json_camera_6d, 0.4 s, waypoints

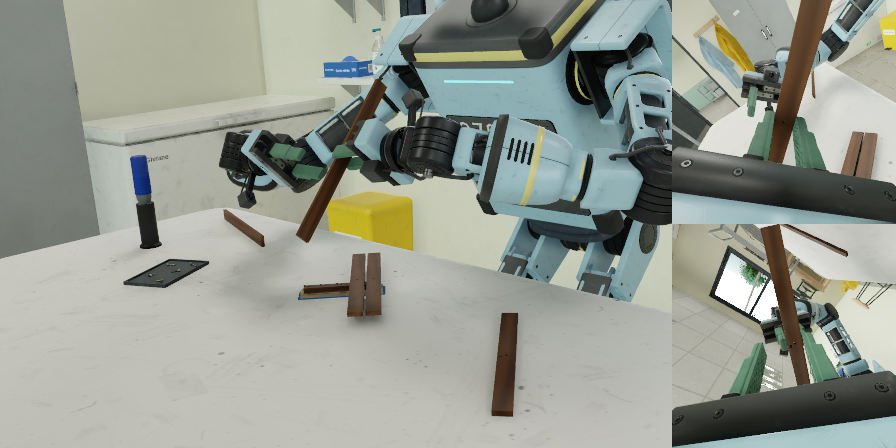R -48 -101 1373, 63 15 -76, 60 53 60, 45. L 19 -108 1329, -59 1 81, 69 53 49, 23. Base. Camera 453, -8 -97 -24
{"right": {"position": [-0.048, -0.101, 1.373], "rotation": [-0.494, 0.833, -0.249, 0.597, 0.534, 0.599], "gripper": 0.045}, "left": {"position": [0.019, -0.108, 1.329], "rotation": [0.427, -0.846, 0.319, 0.689, 0.532, 0.492], "gripper": 0.023}, "base": [0.000, 0.000, 0.000]}

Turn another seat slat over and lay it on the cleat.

{"right": {"position": [-0.091, -0.098, 1.437], "rotation": [-0.606, 0.779, -0.160, 0.478, 0.518, 0.710], "gripper": 0.048}, "left": {"position": [0.012, -0.060, 1.342], "rotation": [0.229, -0.801, 0.553, 0.894, 0.398, 0.207], "gripper": 0.000}, "base": [0.000, 0.000, 0.000]}
